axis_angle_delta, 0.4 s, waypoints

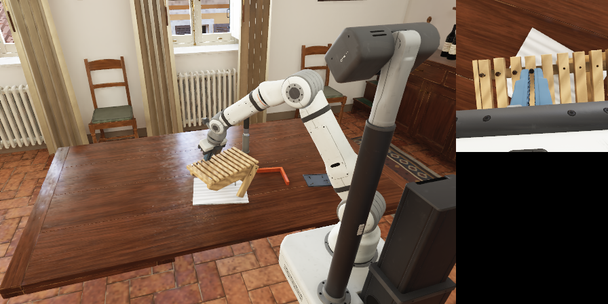R 602 356 189, 41 17 -90, 39 -92 0, 6. Base. Camera -505 575 874, 83 -23 -50, -27 -96 0

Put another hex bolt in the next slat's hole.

position: 0.0 0.1 -0.2; gripper: 0.0
base: 0.0 0.0 -0.1
